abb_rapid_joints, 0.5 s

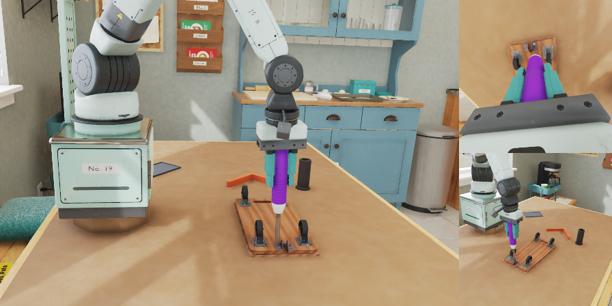R joints 50 36 26 119 -21 29 -98, 375 -220 176, 6 6 -100, -100 3 -5, 32. Camera 144 -1026 453, 14 95 -26, 99 -14 4
MoveAbsJ [50.0,35.5,25.7,119.0,-21.2,28.5,-98.4], vmax, fine, tool0;
g_MoveTo 31.6;

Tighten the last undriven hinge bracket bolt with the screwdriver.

MoveAbsJ [70.5,40.4,37.8,121.0,-15.5,25.3,-114.3], vmax, fine, tool0;
g_MoveTo 0.4;
